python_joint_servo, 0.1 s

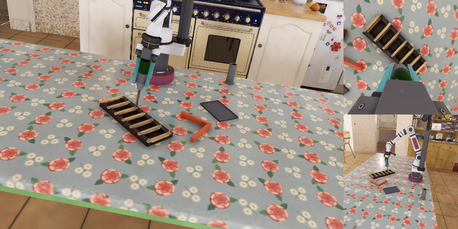R joints -5 19 117 -25 45 6, 369 -3 142, 12 -14 -98, -4 -99 13, 36. Camera 1395 191 644, -86 -6 -51, -13 98 12
arm.servo_j([-0.085, 0.337, 2.046, -0.436, 0.777, 0.099])
arm.gripper.move(0.036)

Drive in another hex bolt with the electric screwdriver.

arm.servo_j([-0.135, 0.394, 1.964, -0.520, 0.886, 0.141])
arm.gripper.move(0.000)
